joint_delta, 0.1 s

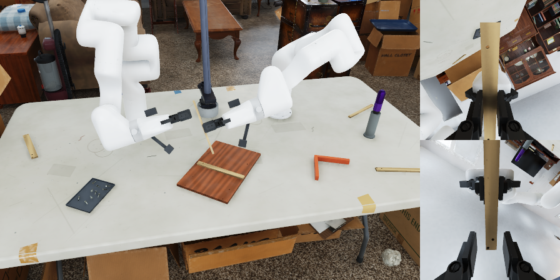R joints 3 18 -18 138 85 114 -5, 431 -160 251, 0 97 25, -87 12 -49, 34. L joints 136 -54 -93 130 59 12 24, 460 -74 218, 0 -96 -29, 87 -14 48, 17. Camera 1471 -265 861, -81 15 -56, 18 98 0

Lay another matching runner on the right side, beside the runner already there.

R479497456491435503485540 L478644489527466542595483
